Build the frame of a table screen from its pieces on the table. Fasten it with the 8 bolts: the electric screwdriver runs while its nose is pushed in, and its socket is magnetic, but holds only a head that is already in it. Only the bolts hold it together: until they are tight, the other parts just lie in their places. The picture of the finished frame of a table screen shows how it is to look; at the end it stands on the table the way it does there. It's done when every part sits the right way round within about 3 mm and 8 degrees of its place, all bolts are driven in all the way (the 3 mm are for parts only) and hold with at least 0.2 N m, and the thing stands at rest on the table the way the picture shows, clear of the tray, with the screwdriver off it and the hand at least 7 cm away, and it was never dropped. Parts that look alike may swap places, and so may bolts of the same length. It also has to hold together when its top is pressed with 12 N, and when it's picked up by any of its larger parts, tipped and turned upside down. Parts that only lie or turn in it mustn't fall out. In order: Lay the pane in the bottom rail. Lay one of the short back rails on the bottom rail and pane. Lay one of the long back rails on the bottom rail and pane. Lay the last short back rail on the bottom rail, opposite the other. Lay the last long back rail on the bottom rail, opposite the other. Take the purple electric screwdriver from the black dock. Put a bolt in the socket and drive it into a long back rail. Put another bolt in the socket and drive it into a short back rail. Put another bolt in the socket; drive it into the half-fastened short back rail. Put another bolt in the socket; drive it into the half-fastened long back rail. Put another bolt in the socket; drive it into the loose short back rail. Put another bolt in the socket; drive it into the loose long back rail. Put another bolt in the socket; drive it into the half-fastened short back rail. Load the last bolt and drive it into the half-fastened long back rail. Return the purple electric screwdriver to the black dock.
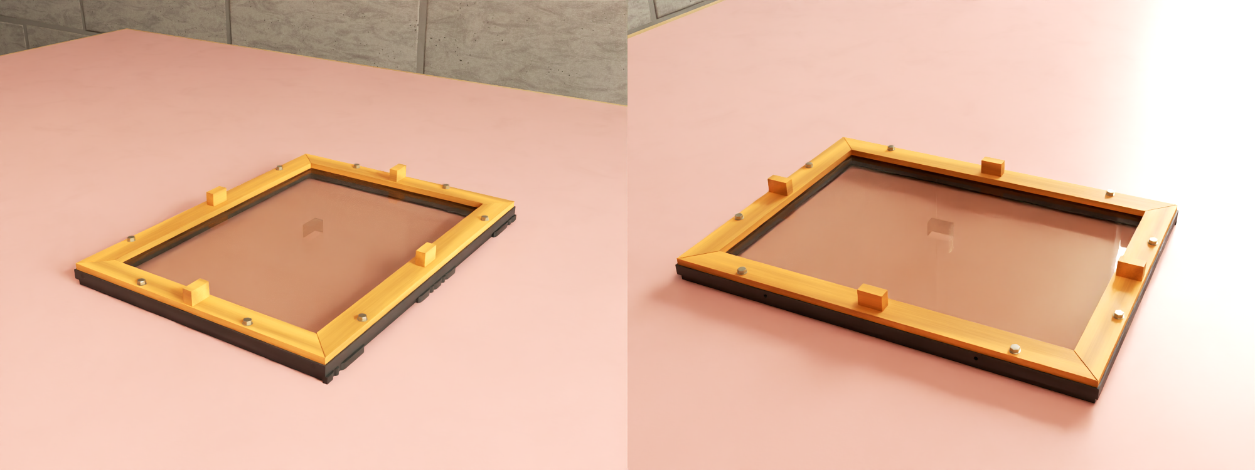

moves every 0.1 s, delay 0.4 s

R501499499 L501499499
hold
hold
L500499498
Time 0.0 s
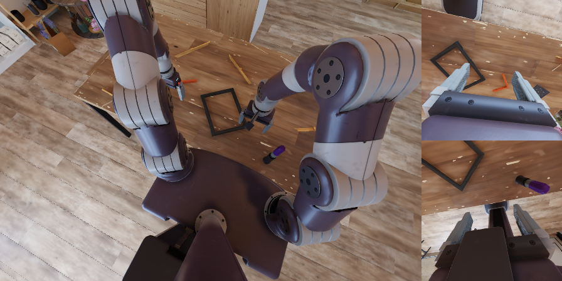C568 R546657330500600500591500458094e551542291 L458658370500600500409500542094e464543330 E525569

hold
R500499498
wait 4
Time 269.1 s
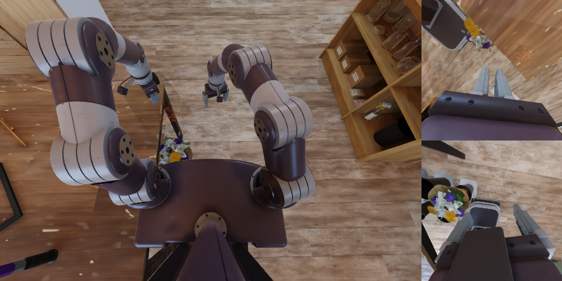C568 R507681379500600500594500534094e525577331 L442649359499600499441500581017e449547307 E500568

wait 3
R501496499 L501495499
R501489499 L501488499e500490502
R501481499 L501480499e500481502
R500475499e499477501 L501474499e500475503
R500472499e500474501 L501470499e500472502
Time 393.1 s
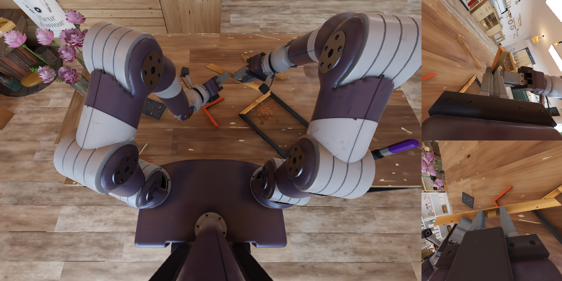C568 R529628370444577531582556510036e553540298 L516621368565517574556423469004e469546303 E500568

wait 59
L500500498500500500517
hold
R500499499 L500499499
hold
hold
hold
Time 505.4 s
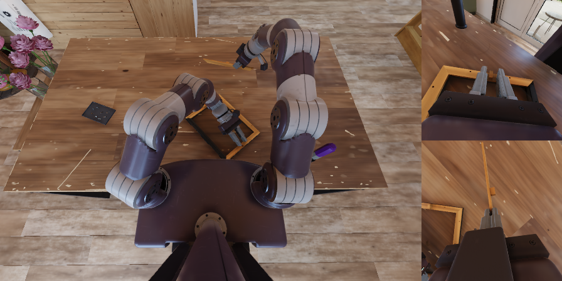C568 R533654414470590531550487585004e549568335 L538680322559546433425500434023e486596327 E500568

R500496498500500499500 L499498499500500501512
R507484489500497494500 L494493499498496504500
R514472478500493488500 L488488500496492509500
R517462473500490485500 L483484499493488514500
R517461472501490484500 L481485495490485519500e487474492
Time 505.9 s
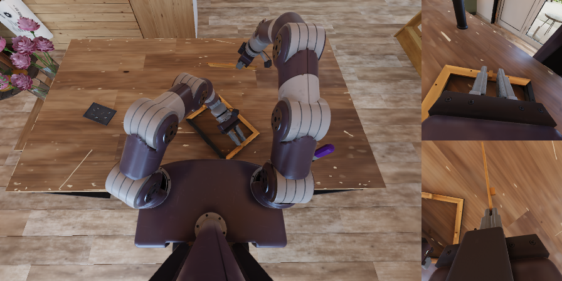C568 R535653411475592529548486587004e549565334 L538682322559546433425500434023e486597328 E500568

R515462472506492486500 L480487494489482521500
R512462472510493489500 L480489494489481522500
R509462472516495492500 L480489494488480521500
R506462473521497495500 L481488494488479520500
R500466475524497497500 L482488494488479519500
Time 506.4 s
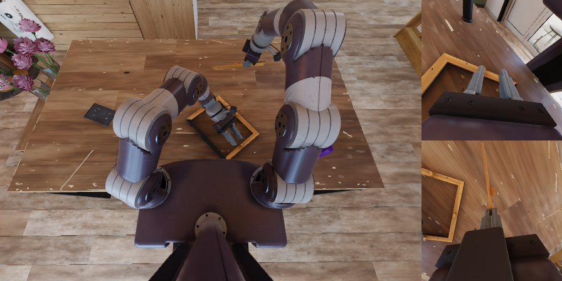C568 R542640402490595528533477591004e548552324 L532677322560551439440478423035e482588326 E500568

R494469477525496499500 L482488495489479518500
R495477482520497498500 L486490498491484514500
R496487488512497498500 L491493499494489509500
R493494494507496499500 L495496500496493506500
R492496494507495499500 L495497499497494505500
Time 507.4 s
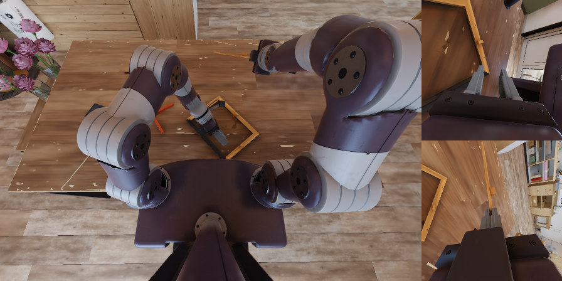C568 R543615382496565576514426565004e548533284 L516669319560567455514437424035e472567318 E500568

R463499484518479492500e497500506 L485487500490476515500
R457507485518478492500 L484489499489474515500e489482483
R454510488517478494500e493508530 L484488502489473514500
R453517490516478496500 L484489502489473513500e490484484
R454518492515479498500e487519548 L485487504489473512500
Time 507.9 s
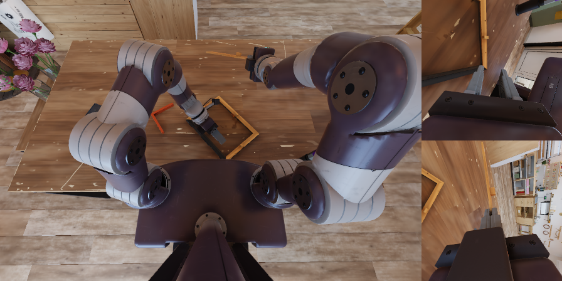C568 R536611378487551585500414552004e548533279 L512665319559571461539433436035e469561315 E500568

R455522494514480499500 L485489502489473512500e491486483
R457521495513481500500e483529551 L486487504489473511500
R458524495512483501500 L485488504489472510500e491487481
R461522496511485502500e481534542 L485487506490471509500
R465522497509487502500 L485488505490471509500e493488481
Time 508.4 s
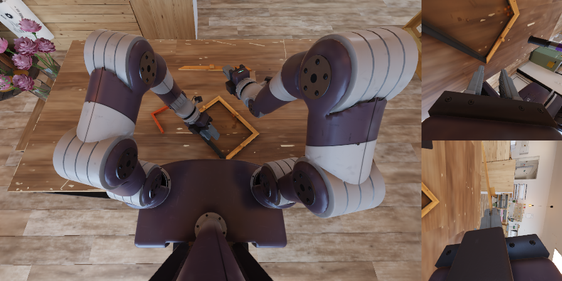C568 R513619372457528586476405519004e543540293 L504659320557579475577439480035e464551308 E500568

R474515498506491501500e486524526 L487486507491471508500
R484512498504494501500 L488488506491471507500e494490481
R493505498 L487487507491470506500
R498503498 L487488507491470505500
L487487510492470504500e496490486
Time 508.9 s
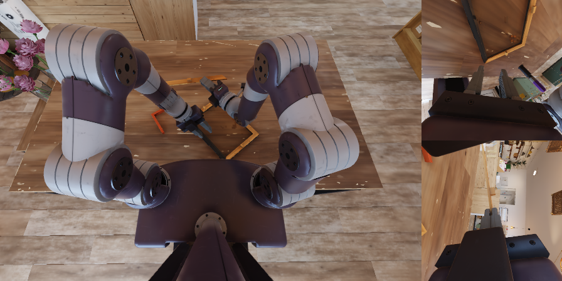C568 R491631370434510574476403492004e534558314 L496654323552585488582454535035e460543299 E500568

Re499500504 L487488511492470504500
L488487511492470503500e497493486
Re500500503 L489487511493469502500
L489488510493469501500e497497482
Re500499502 L489486511494469500500
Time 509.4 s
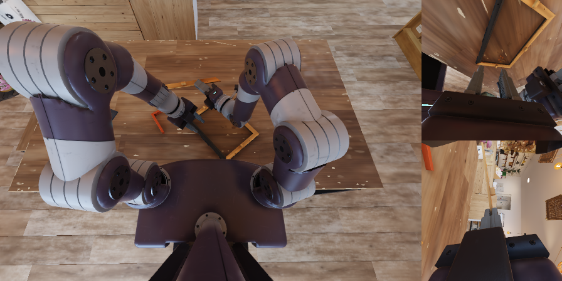C568 R487634370430507571478403487004e532562317 L489647328547588502552471580035e457537290 E500568

L489486513494469499500e498498485
L490484515495468498500
L490486515495468498500e499499488
Re499499504 L490485517495469497500
L491486518496469495500e499498494
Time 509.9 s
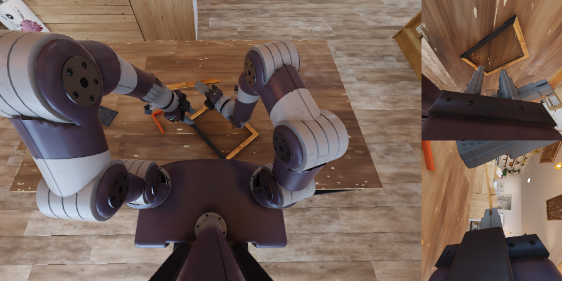C568 R487635370430507571478403487004e532564318 L482641335540591515500484599035e456534283 E500568

Re500500502 L492486519497469495500
L492486518497469494500e499503492
Re500499502 L491484520498469493500
L491487520498469492500e499504496
Re500499503 L492485522499469491500
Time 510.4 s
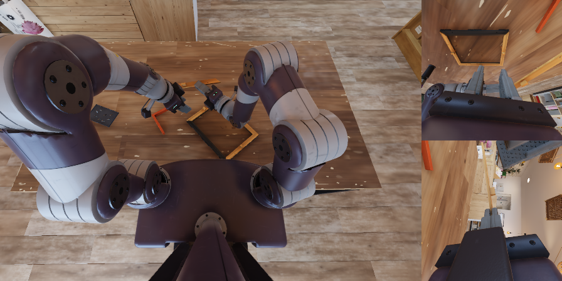C568 R487635370430507571478403487004e532564318 L477634344533590528444495583035e455532279 E500568

L494487521499471490500e500504499
Re500499503 L495486522500472490500
L496493520500477492500e501505505
Re500499503 L499498519500482494500
L501507514500489496500e501507512
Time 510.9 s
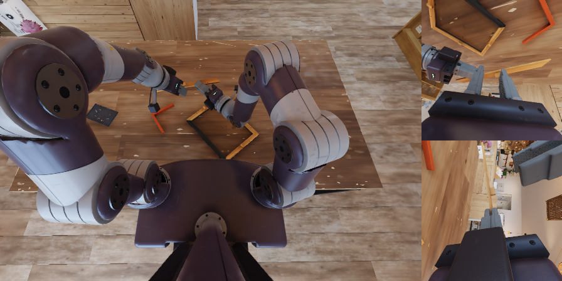C568 R487635370430507571478403487004e532564318 L472626355526588540408509539035e455532278 E500568

L502508511501495498500
L502510506
L502506503
L502504500
hold
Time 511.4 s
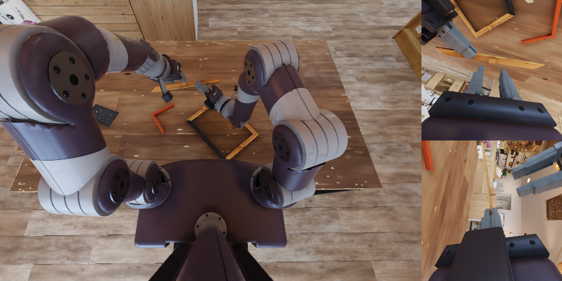C568 R487635370430507571478403487004e532563318 L470624366520585548403522502035e455532283 E500568

hold
hold
hold
hold
hold
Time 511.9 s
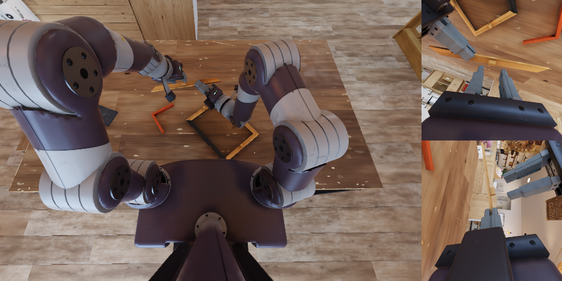C568 R487634370430507571478403487004e532563318 L471627368520585549403523501035e456534286 E500568

hold
hold
hold
hold
hold
hold
hold
hold
hold
hold
hold
L500499499
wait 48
L501501500
L501503501500499500500
L502506504501499500500
L504509506501499501500e503501513
L504510506501499501500
L504510505
L503508503
L502505502501500500500
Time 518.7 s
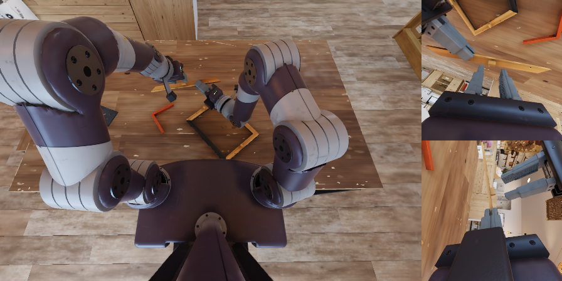C568 R487634370430507571478403487004e532563318 L471629369520585549403523500035e456535288 E500568

L501503502
L501502501
hold
hold
hold
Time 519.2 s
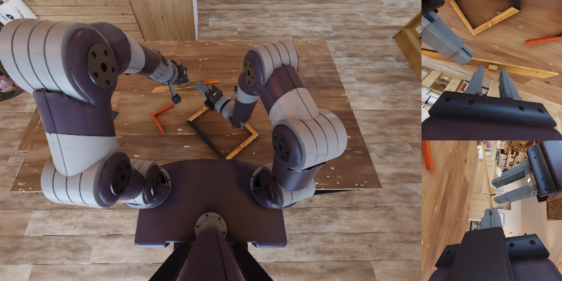C568 R487635370430507571478403487004e531564318 L473635372519584550402522500035e457538293 E500568

L500499499500500500464
hold
hold
hold
hold
hold
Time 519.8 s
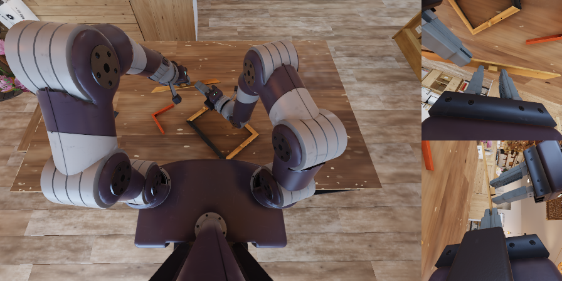C568 R487635370430507571478403487004e531564318 L473636373519584551402522500021e457539293 E500568

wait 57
R500499499500500500517
hold
hold
hold
hold
hold
hold
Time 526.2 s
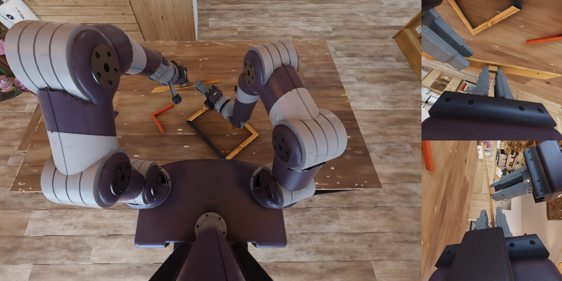C568 R487635370430507571478403487021e531564318 L473636373519584551402522500016e457539293 E500568

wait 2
R502499497
R505499494
R508499491 L500498498
R511498488 L500497497
R513498486 L498494493500501501500
R513498486 L495491486500503501500e497491490
R511498489 L491491476500506502500
R508499492 L487492467499510503500e494489475
R504501495 L487494459499513503500e493490471
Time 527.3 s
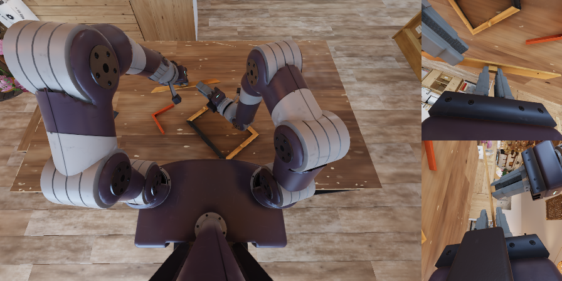C568 R490635366430507571478403487021e533563317 L473635372519584551402522500016e457539293 E500568

Re502501498 L489499454498516503500
L495509454498519504500
L502518456498520505500
L510526463498520506500
L519532469498521505500
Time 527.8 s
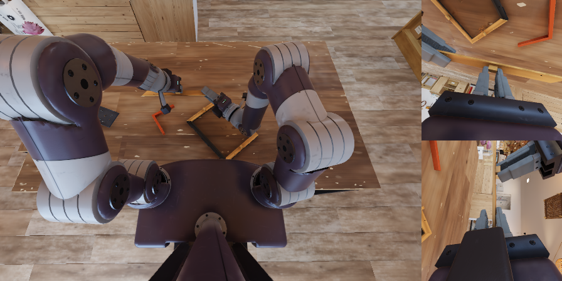C568 R495636362430507571478403487021e537564318 L468634359521585548402516513017e455535282 E500568

L525537476498519505500
L528540482499516505500
L532539488499514503500
L532537493500512503500
R500499499 L530537496500511503500e518529523
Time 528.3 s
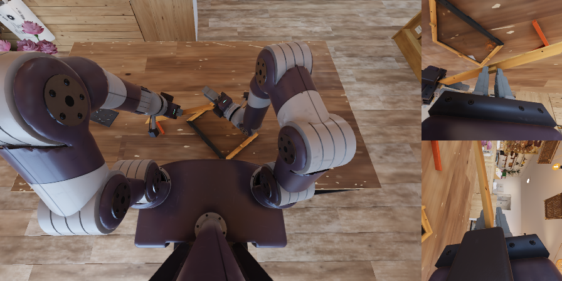C568 R495635362429507570478403487021e537563317 L470643339527589538411508545017e454535277 E500568

R500499499500500500500 L498496500500499500500e498497498
hold
hold
L500501499
hold
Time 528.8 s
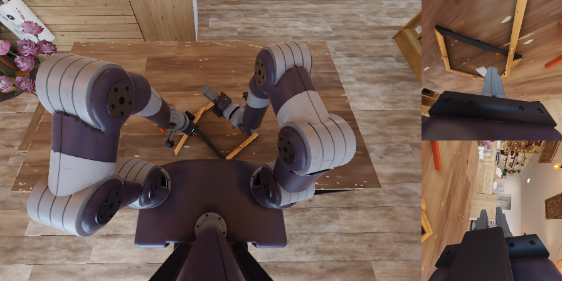C568 R495635362430507571478403487021e537563317 L485664333528592529425502566000e461547290 E500568

hold
hold
hold
hold
hold
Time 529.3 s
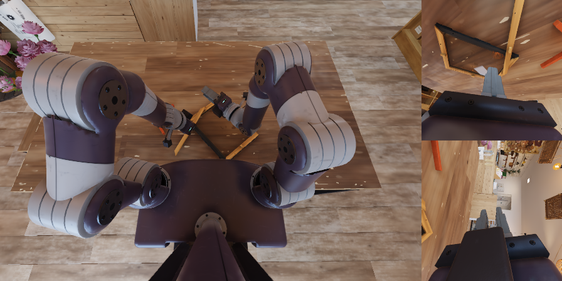C568 R495636362429507571478403487021e537563317 L482660333528591530422503563000e459544286 E500568

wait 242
R501500499500500500539 L500499499500501500540
R505500499497502500500 L500500500501503500540
R511501499494505501500 L499501501503507502540
R519503498489509502500 L498502501505513503510
R527505497484513503500 L498503501506519505500
R534505497480517505500 L499504502508525506500
R538506498479520507500 L499504503509528507500e499504509
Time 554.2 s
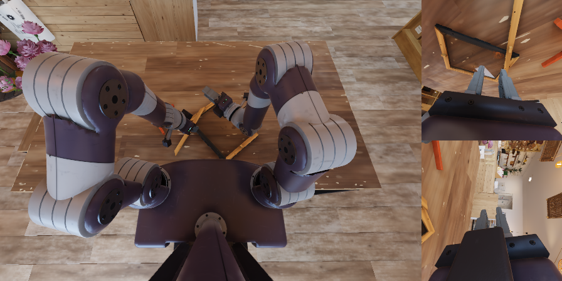C568 R496636362431509572478403491021e537563317 L482660333528591530424502565043e459544287 E500568

R538508497479521508500 L498505503510528507500e499503512
R537509497479522509500e506482485 L498505504511528507500e498504512
R537508497480523510500 L498506504510529507500
R536507497481524511500 L498505503510529507500e497504513
R535506497482524512500e506484488 L498504503511529507500e497502514
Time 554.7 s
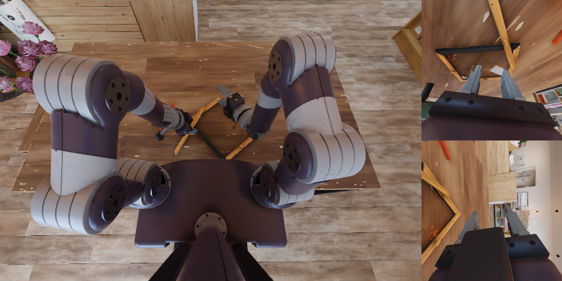C568 R513640361451529582489404527060e541556312 L481663335532590530458485590044e458548290 E500568

R535507497483525513500 L497504503511529507500e497503515
R535507496485525513500e507489481 L498505502511529506500e497504513
R534506495486525514500 L498505503511529506500
R532506494486526514500 L498505502511529506500
R531506494486526513500 L498504502511528506500
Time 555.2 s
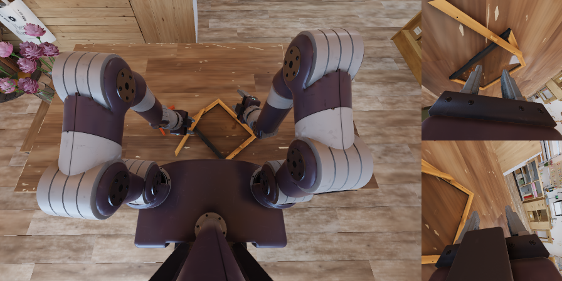C568 R532647360477551583526421556060e545549306 L480669337536589528512466593044e457552297 E500568

R531507494485525512500 L498504503511528506500
R532506493483524510500e508490490 L498504503511529506500
R534506492479521508500 L497505503511529506500
R534507491477518507500 L497505502511528505500
R533506491476515505500 L497504502510526505500
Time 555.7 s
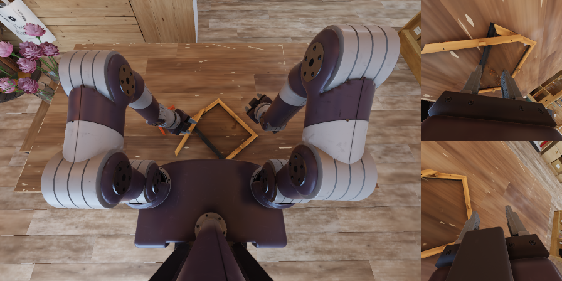C568 R549650357498569573568448551060e549544300 L479671339541588525561453564044e455555302 E500568

R531505492476513504500 L498504502509524504500
R531504492478514505500 L498504502509524504500
R534504491480517507500 L498504503510526504500
R533504491483521507500 L498504503511528504500
R529503492488526506500 L498504501511529503500
